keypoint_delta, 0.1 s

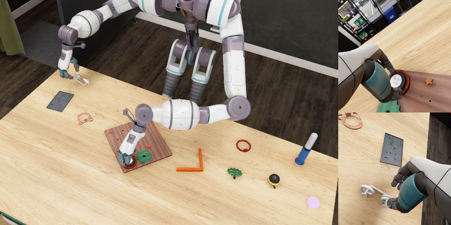R -500 1318 1553, 21 93 30, -57 36 -73, 35, tips 21 30 153, 30 85 154, 6 86 155. L -126 1347 963, 0 100 0, 42 1 91, 29, tips 21 -24 153, 22 -93 154, 8 -54 88. Base. Camera 2149, 4 72 69, 100 -5 0

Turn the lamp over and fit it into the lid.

R500500500497502497502499503t500500500i500499500m500500500 L501501500492500487508500514t501496500i500504500m500500496
